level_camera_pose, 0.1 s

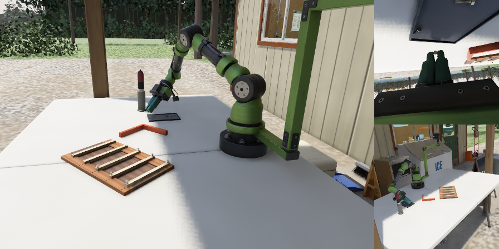R -169 336 1178, -51 68 -52, 72 1 -70, 6. Camera 382, 1 33 94, 100 -2 0
R458584544449568448572501430006

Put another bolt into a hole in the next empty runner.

R453583534457576452575501434000
